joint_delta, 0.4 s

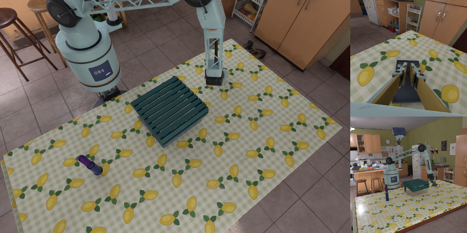R joints -38 69 101 87 51 14, 478 691 31, -43 66 -62, 84 54 -1, 12. Torso joints 232. Base. Camera 1074 -116 1050, -40 29 -87, 58 82 0

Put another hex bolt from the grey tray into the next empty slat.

R500501500504499497499 B500500500
